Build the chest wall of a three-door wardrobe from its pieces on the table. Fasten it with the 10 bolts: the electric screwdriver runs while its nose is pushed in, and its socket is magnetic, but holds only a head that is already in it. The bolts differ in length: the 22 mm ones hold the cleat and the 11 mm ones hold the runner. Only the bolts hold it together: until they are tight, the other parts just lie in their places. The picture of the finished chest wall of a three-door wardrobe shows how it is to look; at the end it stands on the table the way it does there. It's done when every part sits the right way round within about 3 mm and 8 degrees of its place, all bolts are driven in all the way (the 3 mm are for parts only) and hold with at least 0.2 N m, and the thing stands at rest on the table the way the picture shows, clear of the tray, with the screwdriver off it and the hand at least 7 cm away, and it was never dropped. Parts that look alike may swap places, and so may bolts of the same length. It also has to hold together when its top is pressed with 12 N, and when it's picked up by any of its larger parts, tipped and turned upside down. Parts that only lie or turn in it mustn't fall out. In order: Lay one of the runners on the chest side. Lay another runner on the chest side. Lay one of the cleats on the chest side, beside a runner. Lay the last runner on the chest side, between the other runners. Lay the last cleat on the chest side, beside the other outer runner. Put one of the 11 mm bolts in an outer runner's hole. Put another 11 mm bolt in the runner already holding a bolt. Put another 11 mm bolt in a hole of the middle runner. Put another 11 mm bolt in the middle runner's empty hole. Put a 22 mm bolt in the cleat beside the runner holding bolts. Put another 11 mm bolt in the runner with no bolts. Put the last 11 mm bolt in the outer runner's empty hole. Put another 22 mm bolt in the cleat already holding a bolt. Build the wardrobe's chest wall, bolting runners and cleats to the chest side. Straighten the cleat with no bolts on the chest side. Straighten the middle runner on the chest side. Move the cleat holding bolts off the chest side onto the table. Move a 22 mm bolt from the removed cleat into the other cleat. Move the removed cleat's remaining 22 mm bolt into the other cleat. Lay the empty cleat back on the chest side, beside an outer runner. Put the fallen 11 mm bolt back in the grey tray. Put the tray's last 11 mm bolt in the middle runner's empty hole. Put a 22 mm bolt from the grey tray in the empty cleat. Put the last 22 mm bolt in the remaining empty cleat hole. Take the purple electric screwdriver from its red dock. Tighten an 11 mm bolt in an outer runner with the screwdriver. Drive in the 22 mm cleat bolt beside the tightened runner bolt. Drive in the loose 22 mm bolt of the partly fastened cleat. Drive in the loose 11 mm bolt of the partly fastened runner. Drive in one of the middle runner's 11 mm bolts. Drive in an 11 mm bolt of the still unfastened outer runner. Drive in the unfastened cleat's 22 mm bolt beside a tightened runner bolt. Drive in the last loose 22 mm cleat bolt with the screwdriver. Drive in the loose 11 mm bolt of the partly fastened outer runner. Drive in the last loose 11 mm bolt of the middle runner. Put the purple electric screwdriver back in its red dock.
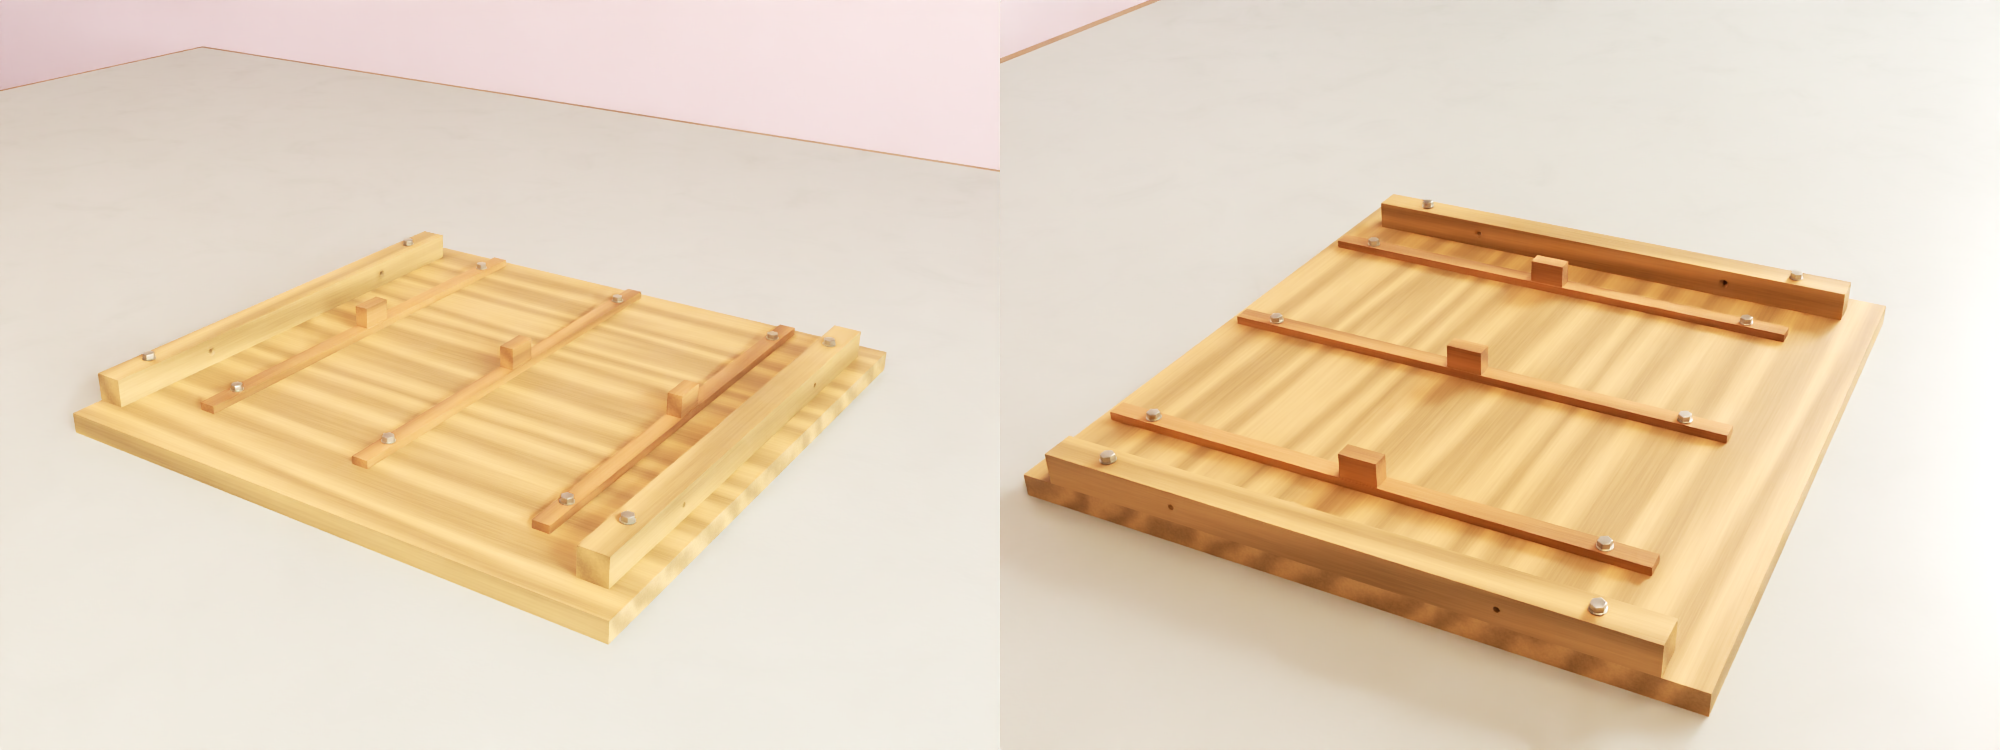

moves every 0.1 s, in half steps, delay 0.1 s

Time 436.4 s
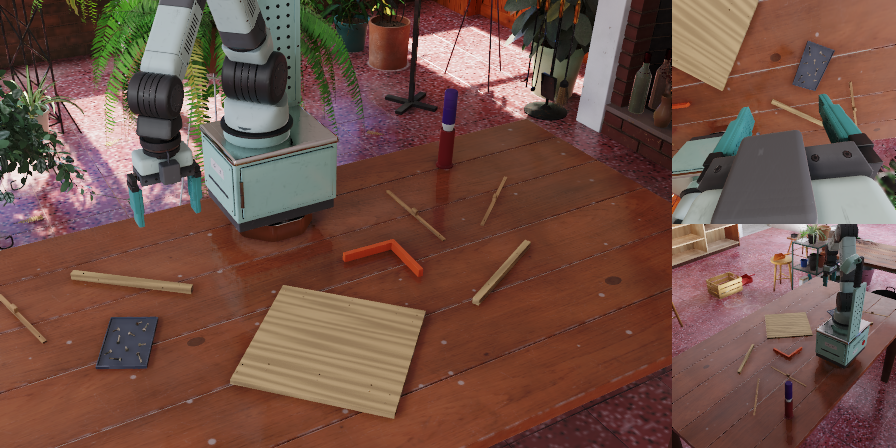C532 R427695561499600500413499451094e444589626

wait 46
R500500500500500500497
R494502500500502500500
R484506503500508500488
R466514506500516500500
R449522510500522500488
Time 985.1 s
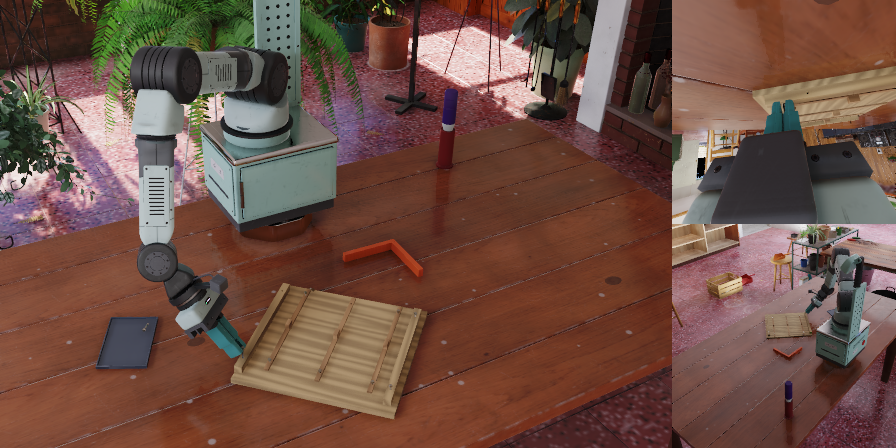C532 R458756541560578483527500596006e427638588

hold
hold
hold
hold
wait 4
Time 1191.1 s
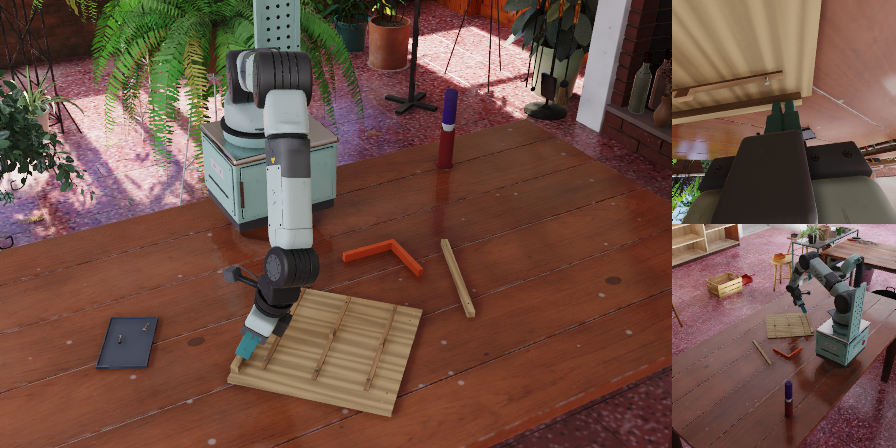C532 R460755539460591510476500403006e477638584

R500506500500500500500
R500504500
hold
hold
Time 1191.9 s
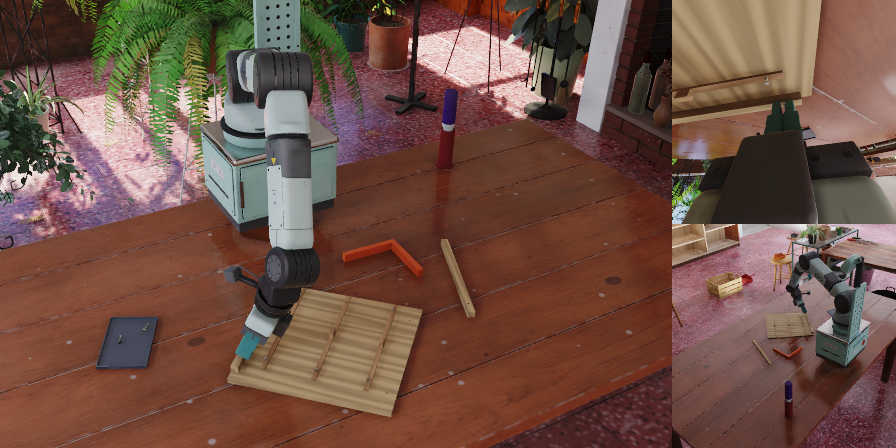C532 R460755539460591510475500403006e478638584

hold
hold
hold
hold
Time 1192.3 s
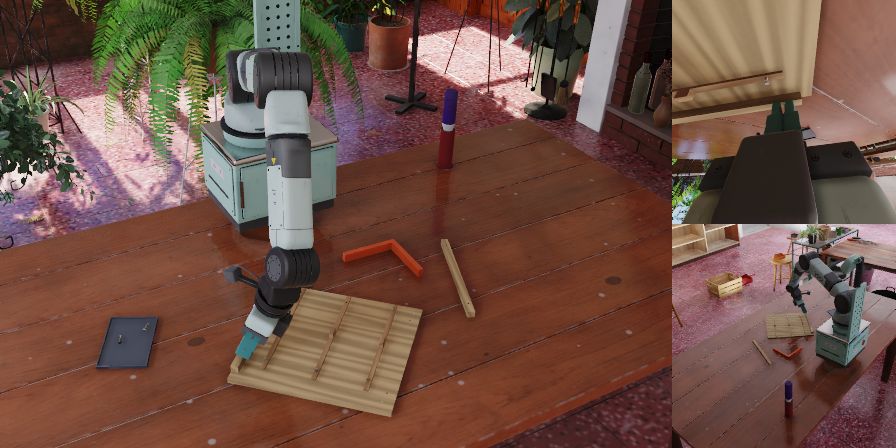C532 R460755539460591510475500403006e478638584

hold
hold
hold
hold
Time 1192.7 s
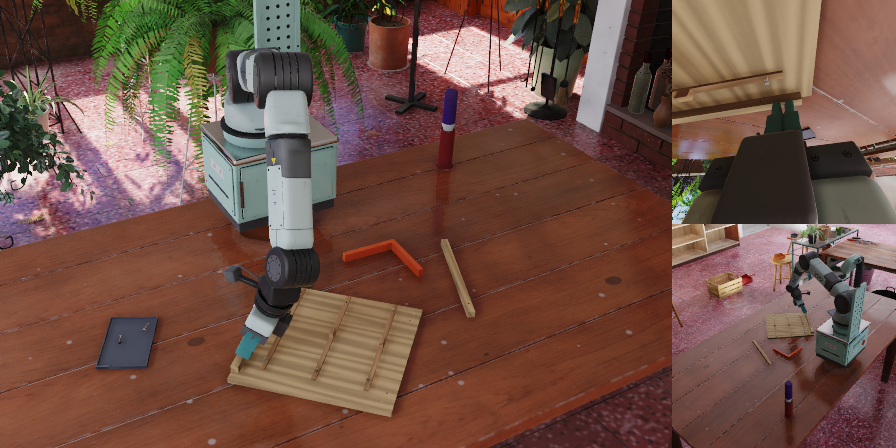C532 R460755539460591510475500403006e478638584

hold
hold
hold
hold
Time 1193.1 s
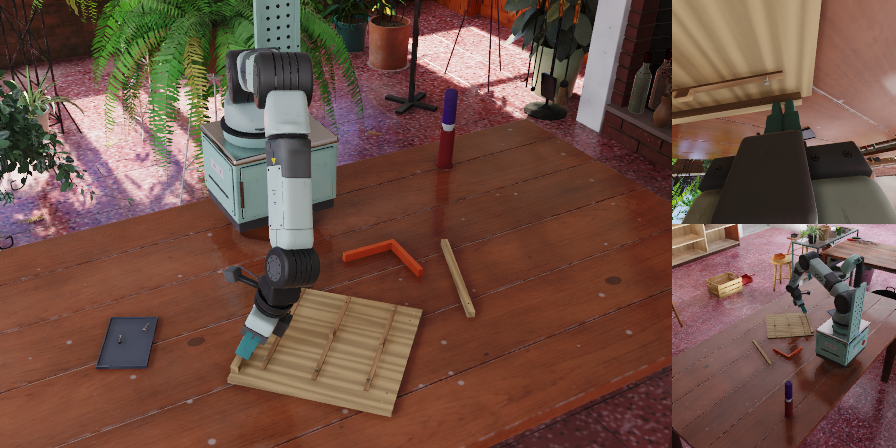C532 R460755539460591510475500403006e478638584

hold
hold
hold
R500502500
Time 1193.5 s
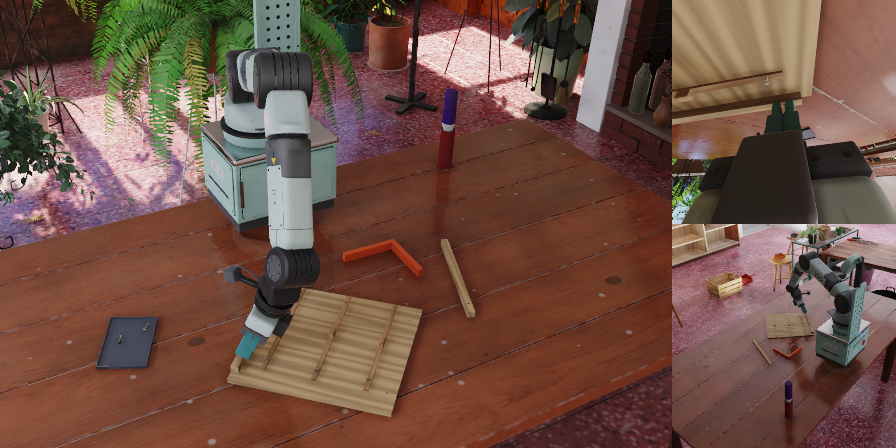C532 R460755539460591510475500403006e478638584

R500500500
R500500500500504500500
R500502502500506500500
hold
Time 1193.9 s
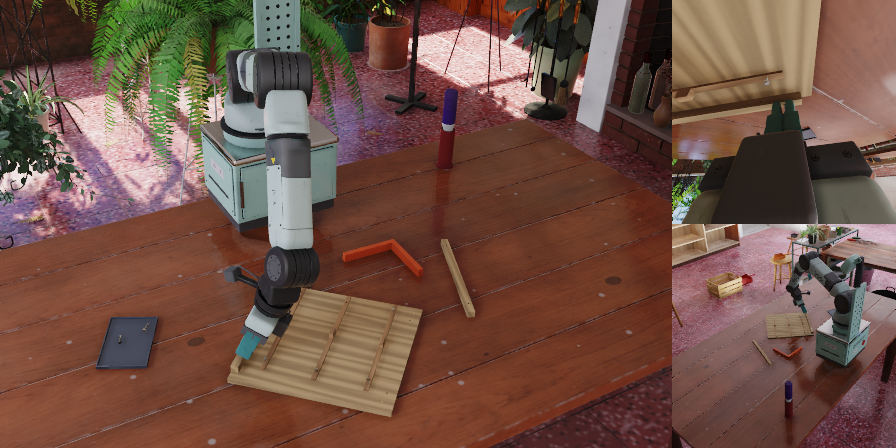C532 R460755539460591510475500403006e478638584

hold
hold
hold
hold
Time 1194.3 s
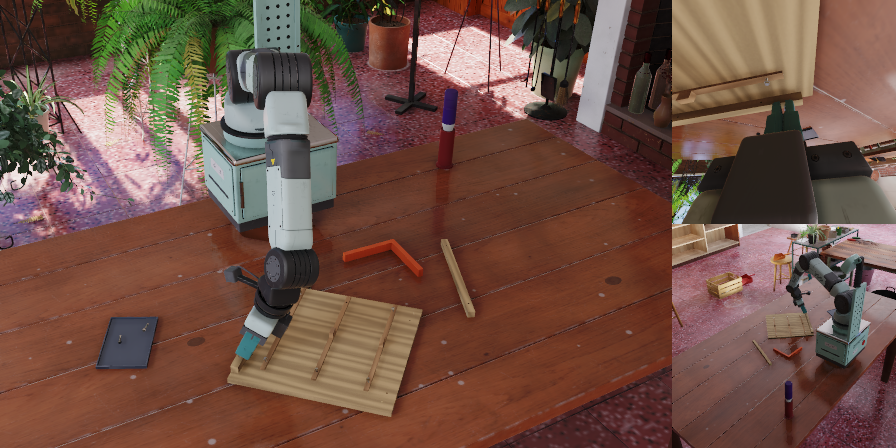C532 R460755540460591511473500404006e477638584

hold
hold
hold
hold
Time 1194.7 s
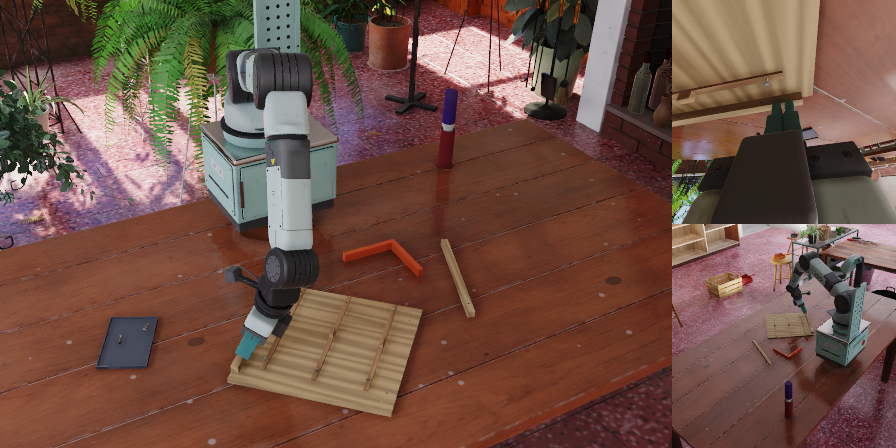C532 R460755540460591511473500404006e477638584

hold
hold
hold
hold
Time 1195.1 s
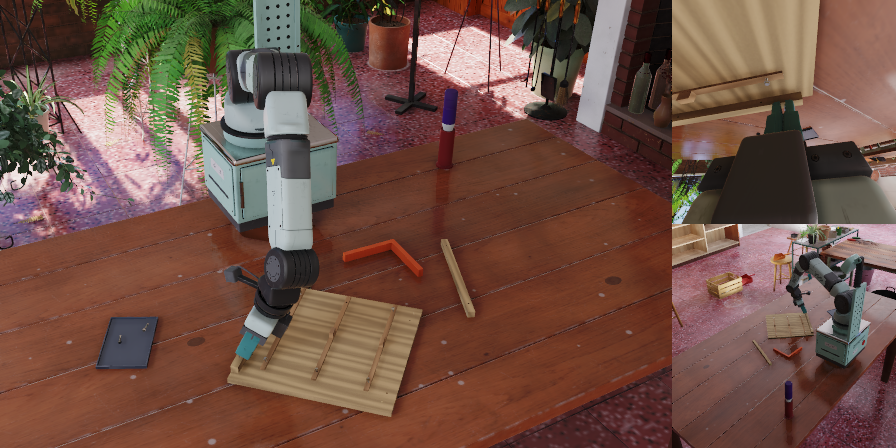C532 R460755540460591511473500404006e477638584

hold
hold
hold
hold
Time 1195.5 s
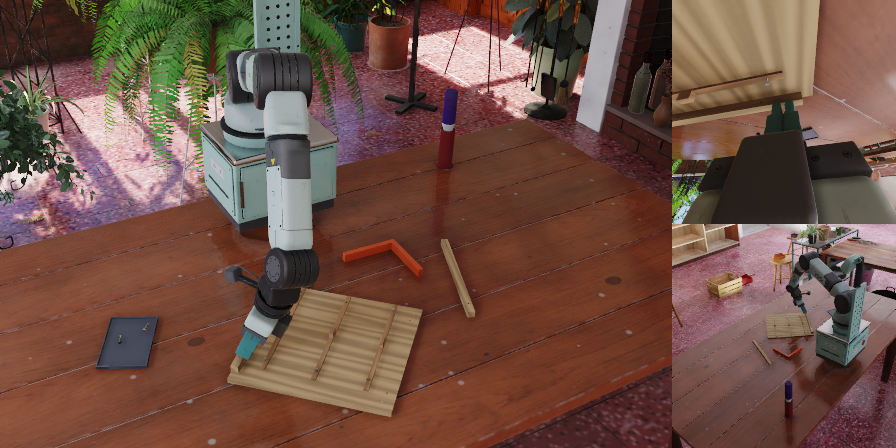C532 R460755540460591511473500404006e477638584

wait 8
R502498500
R502494500500498496500
R500494500498498494500
R498496500
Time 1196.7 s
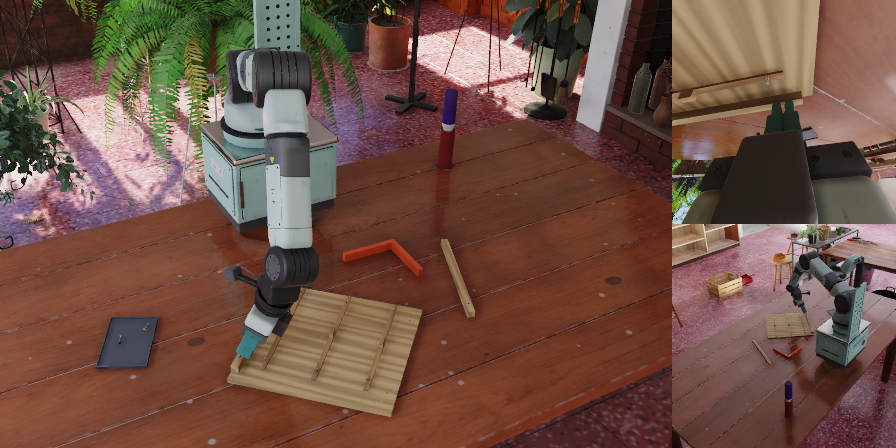C532 R460755540462592510474500404006e477638584

hold
hold
hold
hold
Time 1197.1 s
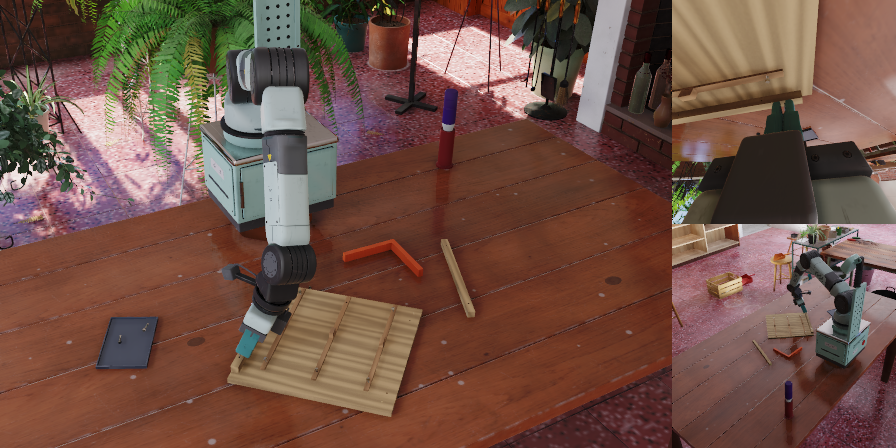C532 R460754540463592509474499403006e476636585

hold
hold
hold
R500500500502498504500
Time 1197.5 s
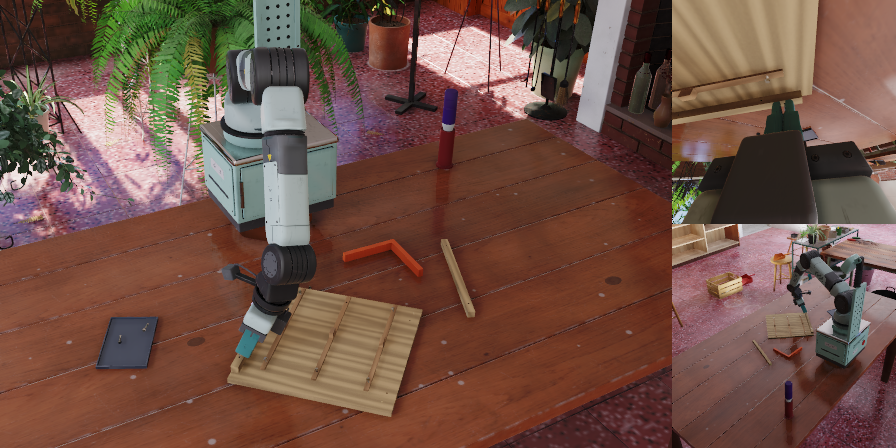C532 R460754540463592509474499403006e476636585

R500502500502494506500
R500502500502496506500
hold
hold
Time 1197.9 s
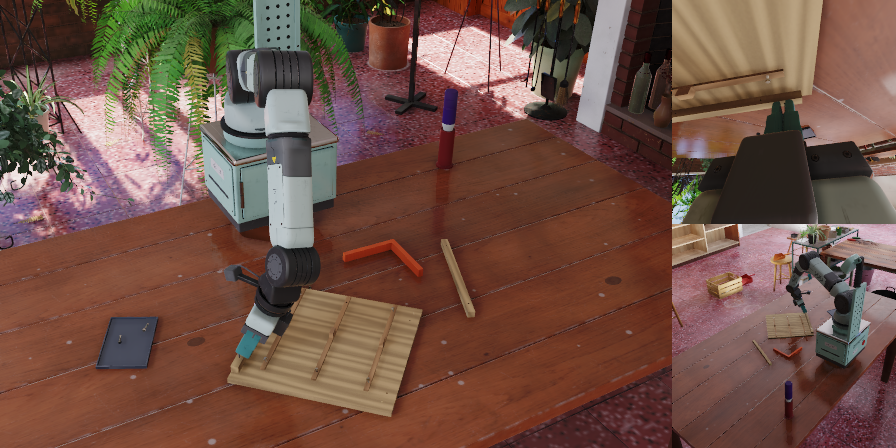C532 R460755540459591510476500403006e478638585

hold
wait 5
R500502500
R500504500
R500506500
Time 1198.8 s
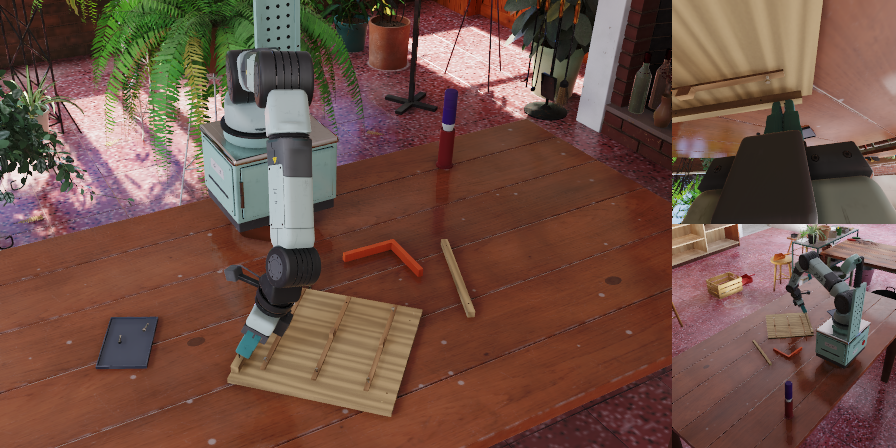C532 R460755540459591510476500403006e478638585

hold
R500504500
R500504500
R500504500
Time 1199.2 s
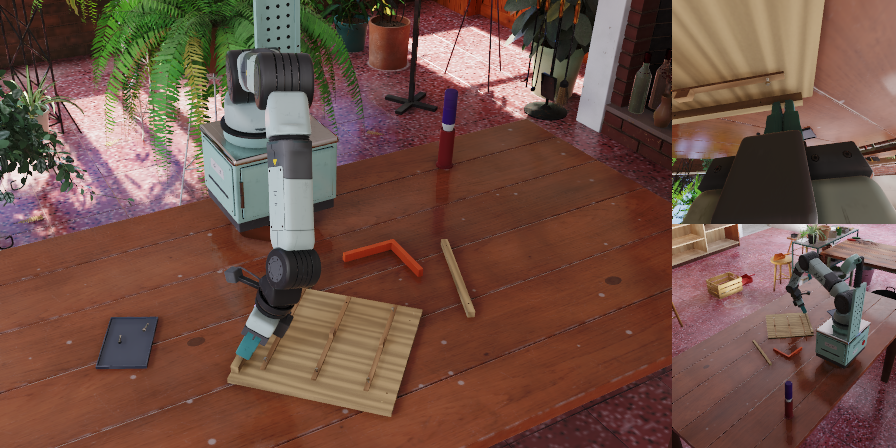C532 R460756540459591510476500403006e478639584

R500504498
hold
R500502500
hold
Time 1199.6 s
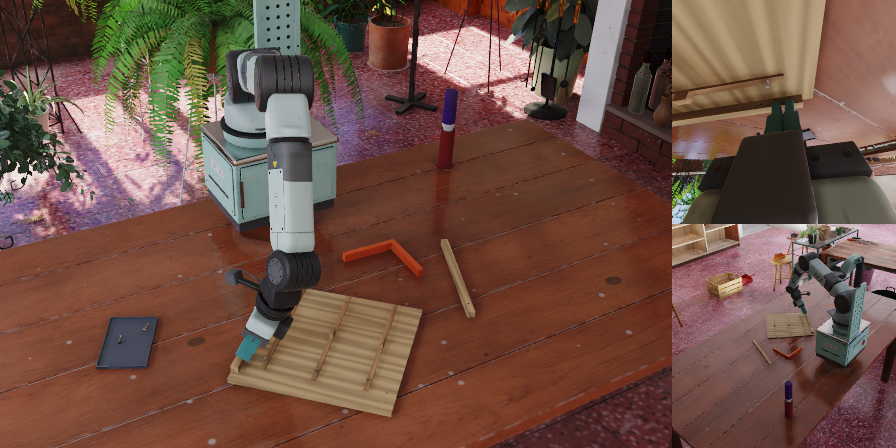C532 R460757540459591510476500403006e478639584

hold
hold
hold
hold
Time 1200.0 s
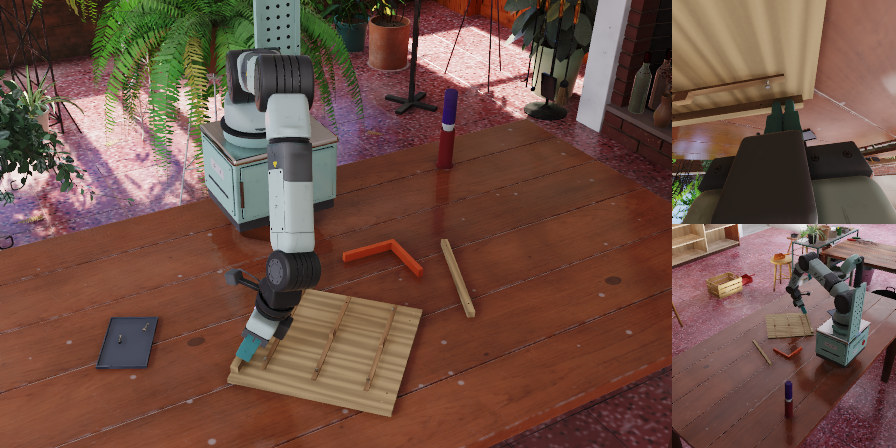C532 R460757540459591510476500403006e478639584

hold
hold
hold
hold
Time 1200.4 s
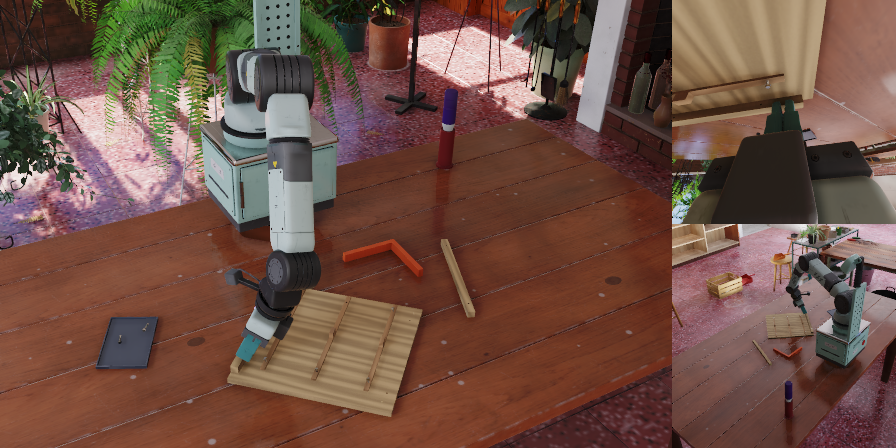C532 R460757540459591510476500403006e478639584

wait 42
R500500500500500500515
R500500500500500500508
hold
hold
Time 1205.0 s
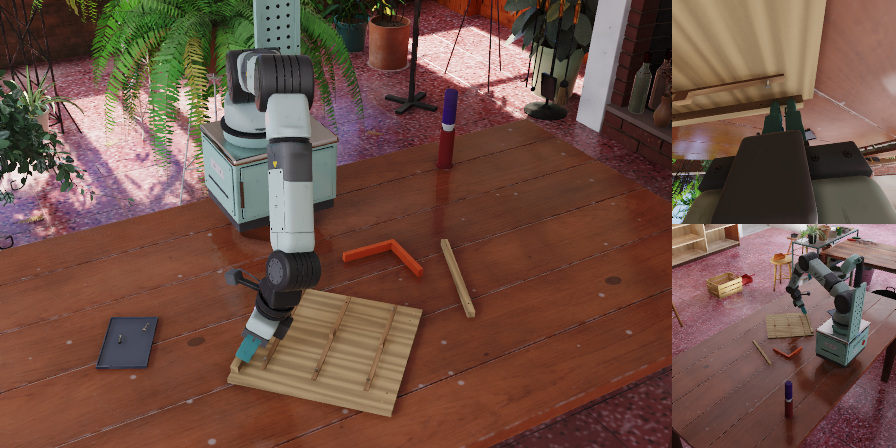C532 R460757540459591510476500403017e478639584

hold
R502492500
R502482500500500500509
R511466507500502498500
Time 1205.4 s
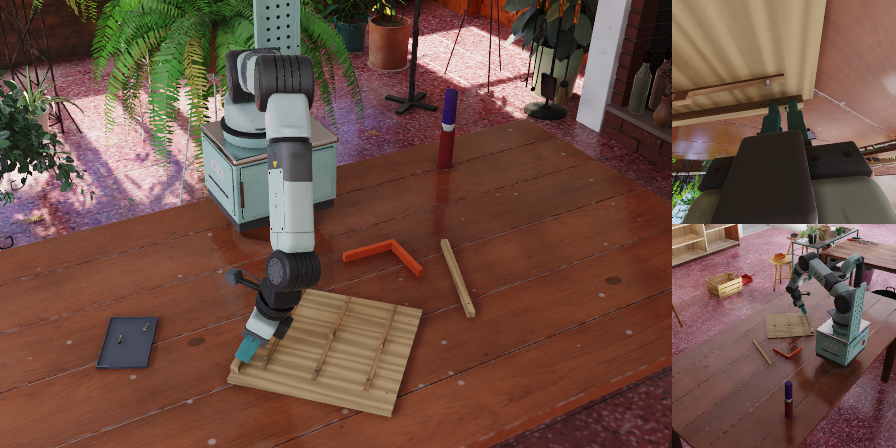C532 R460756540459591510476500403014e478639584

R523452520500506498512
R547454539498514496500
R568472557497522492500
R579484571497528490500
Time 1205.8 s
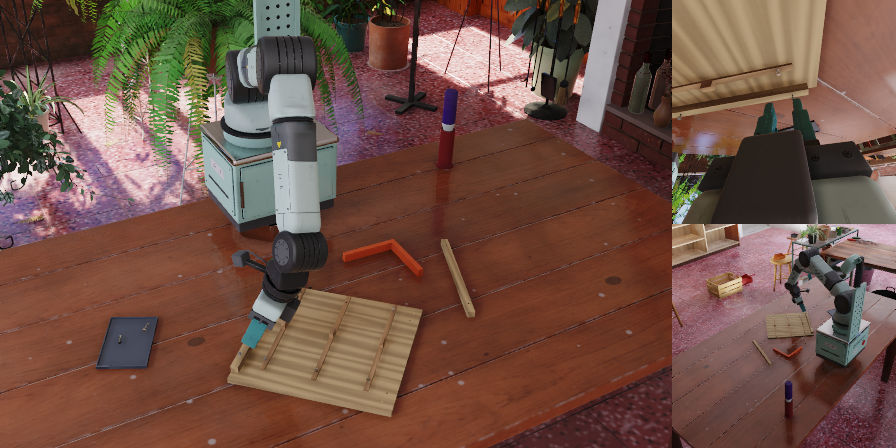C532 R465748544461592511471499404026e480631588

R579488573497528492500
R581490570497528492500
R581492565495528490500
R581494565495528490500
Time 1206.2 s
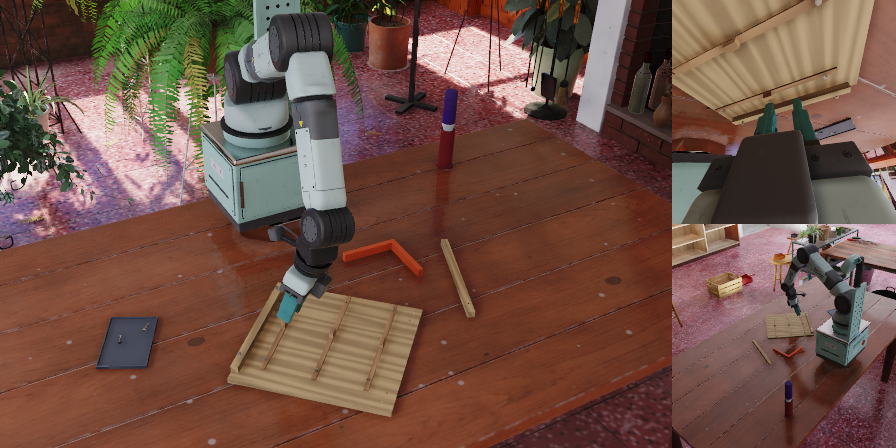C532 R482745558470594515453499412026e486623594

R583498566495528492500
R587500572495528492500
R587504572495528492500
R587506574493528492500
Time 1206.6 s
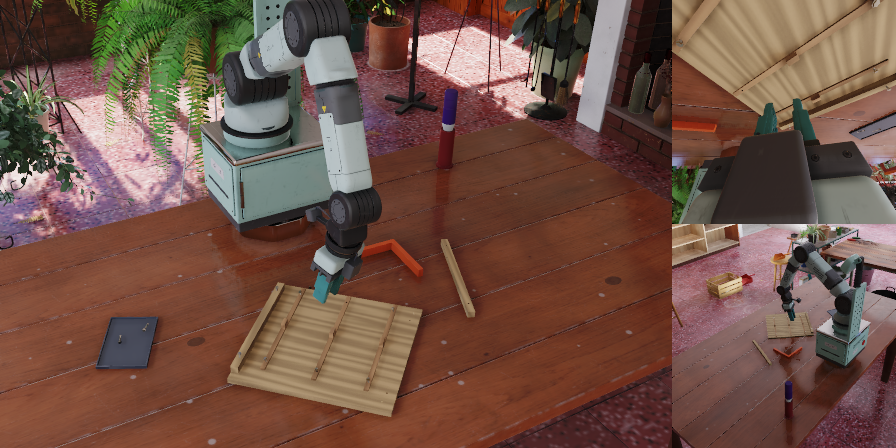C532 R500745572479596516436499423026e493618601

R586510576493528492500
R581510574493526492500
R581510570494526494500
R583514568492528495500
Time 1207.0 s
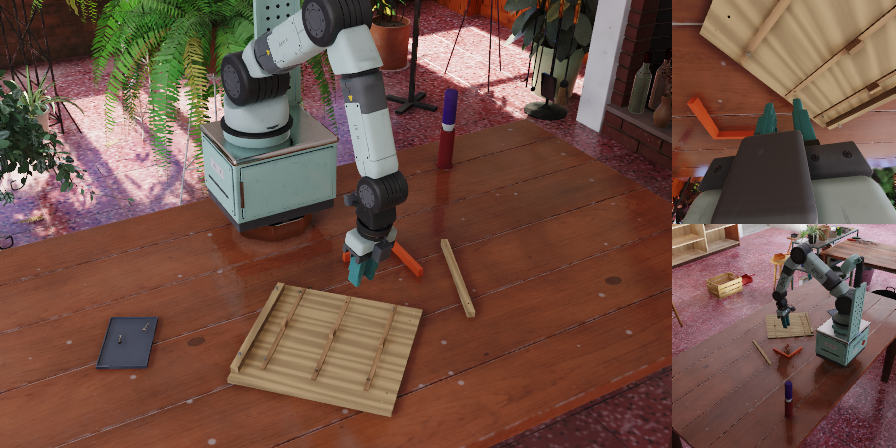C532 R517746588487598515422499437026e502616609

R585518568492528495500
R581520569492528495500
R579522569492526495500
R581522569492526495500
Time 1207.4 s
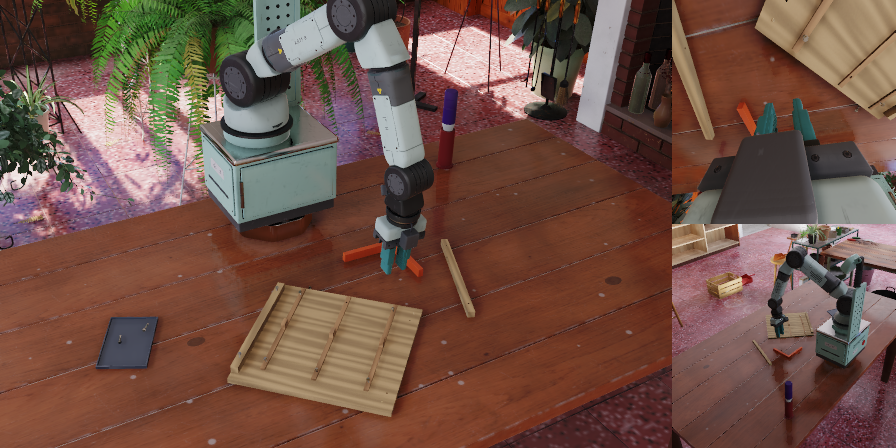C532 R535750602493599511411499454026e514617619

R581518567492526497500
R583516566492528497500
R583516566492526497500
R575518563492524497500
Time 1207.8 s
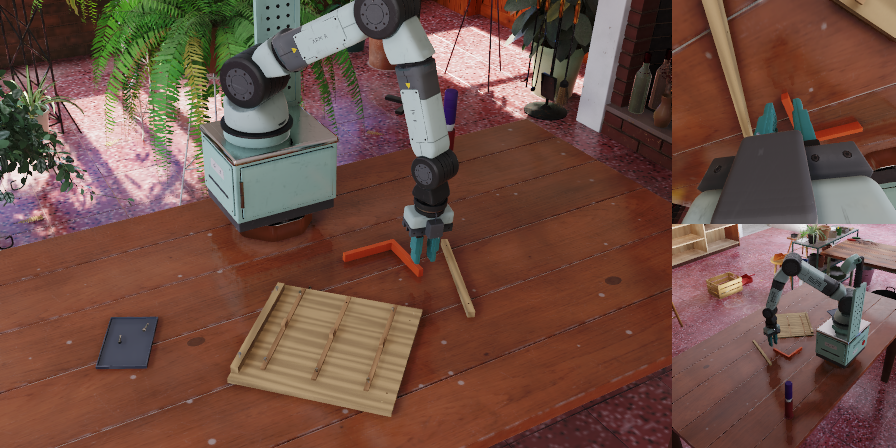C532 R552754617498600505404499473026e526621633

R564516556492522499500
R547512543494516498500
R532508530496510498500
R515506515
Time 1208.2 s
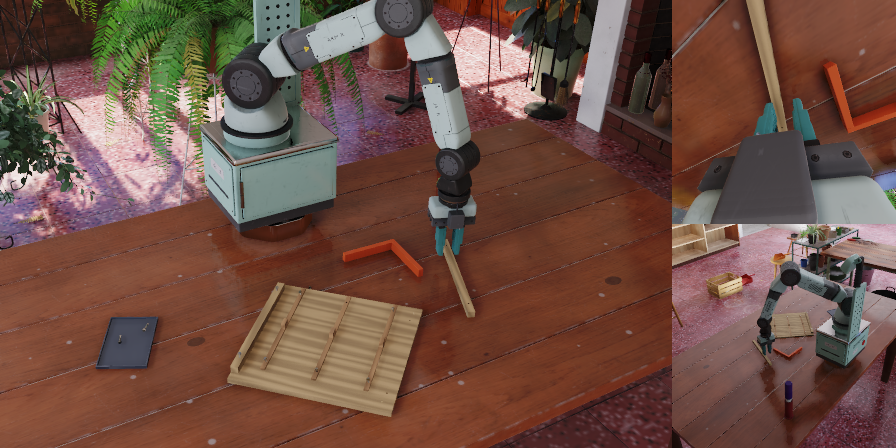C532 R566757629500600500401500488026e535625648

hold
hold
hold
hold
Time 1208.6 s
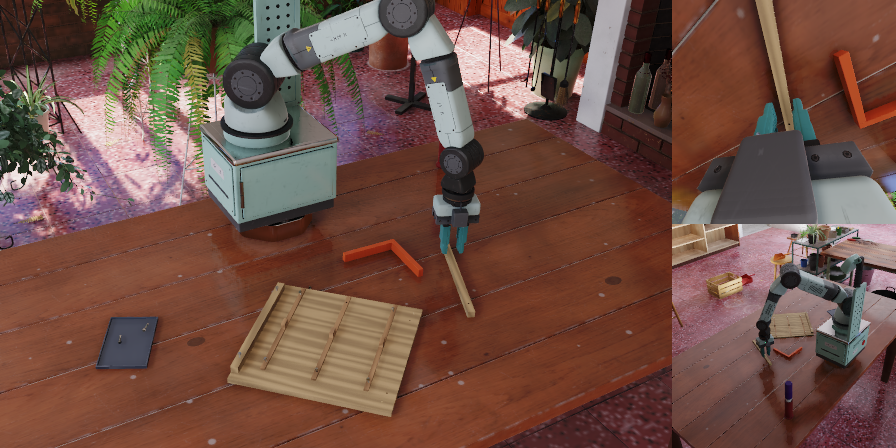C532 R568758631500600499401500490026e536626650

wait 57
R500500496
R499504488
R500512478
R502522472
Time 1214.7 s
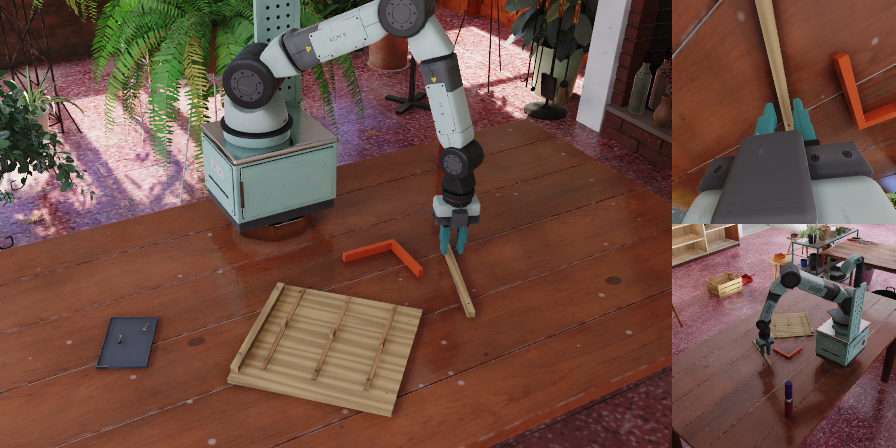C532 R568758629500600499401500490026e536627649

R502528478
R501526488500502500500
R502518498
R502508500
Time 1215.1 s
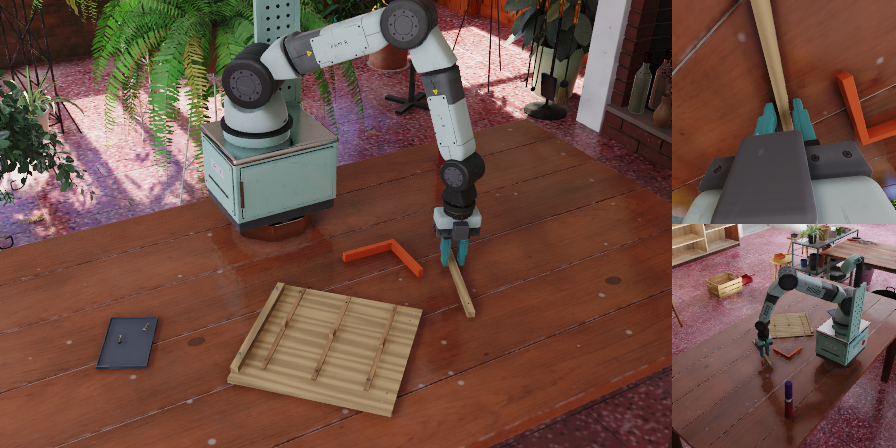C532 R568763625500600500400500490026e538631645

hold
hold
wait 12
R500500500500500500474
hold
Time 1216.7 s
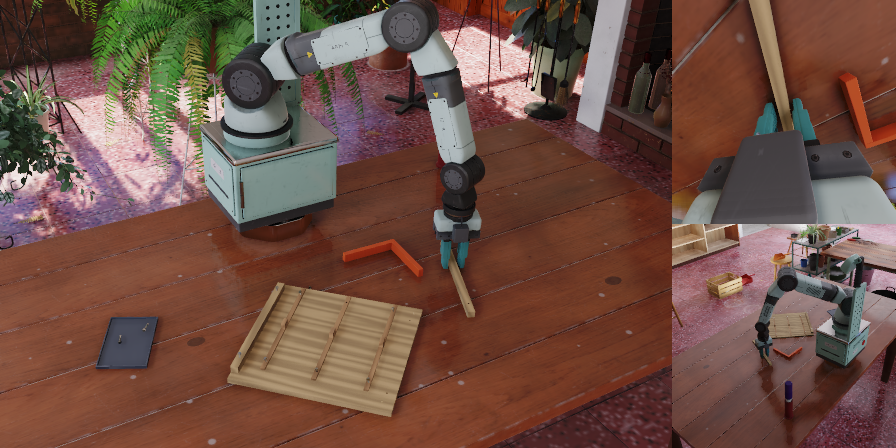C532 R568764625500600500400500491026e538632645

hold
hold
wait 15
R500496500
R498488500
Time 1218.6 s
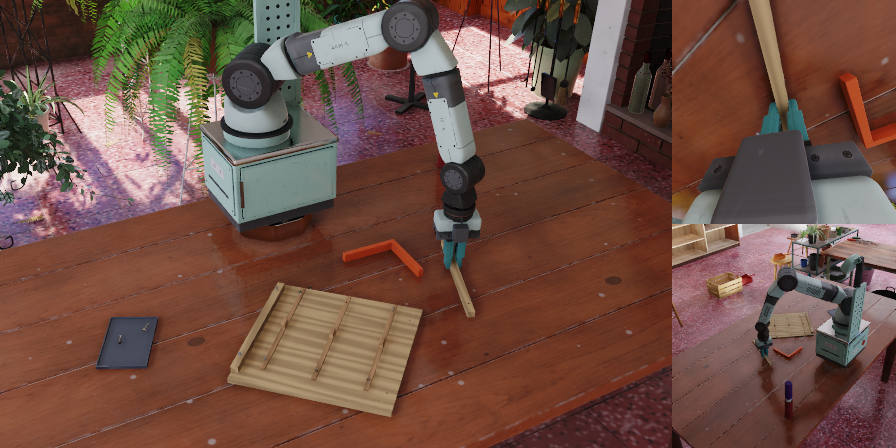C532 R568764625500600500400500491014e538632645

R496474494
R491456481500502500500
R479448459500506500500
R463454436500512500500
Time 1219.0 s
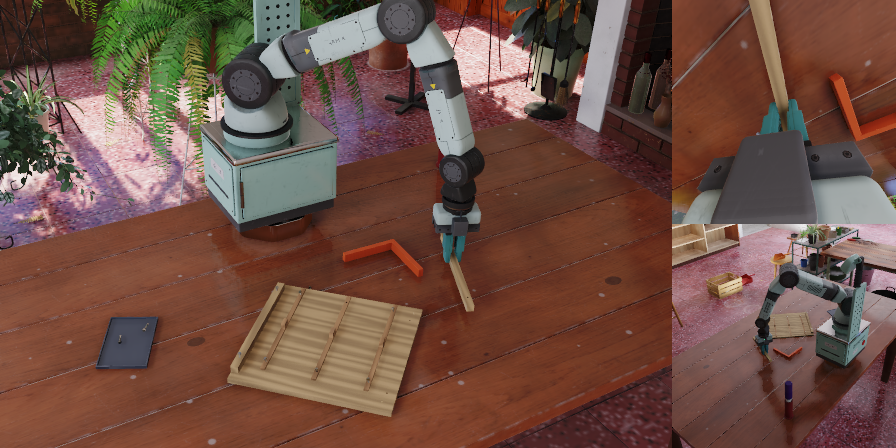C532 R567757622500600499400500492014e536628645

R454466419500514500500
R452474409500516500500
R454484413500516500500
R450486409500518500500
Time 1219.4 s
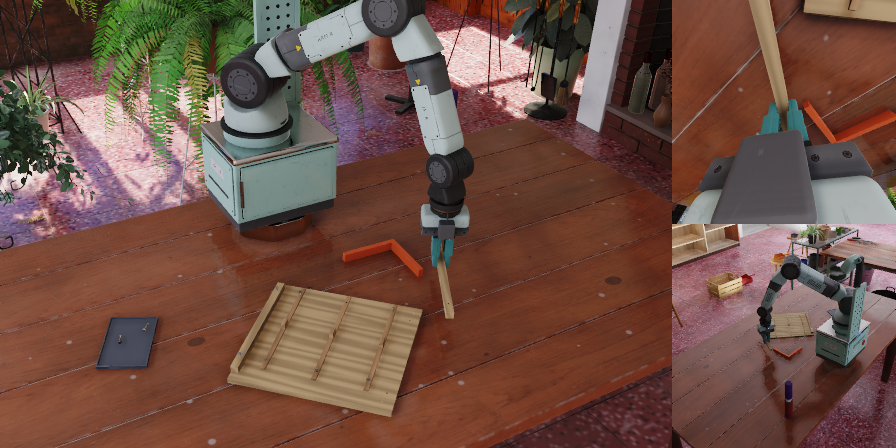C532 R557751606500600500400500502014e529622636

R448490411500516500500
R446494410500516500500
R448500409500516500500
R452504411498516500500
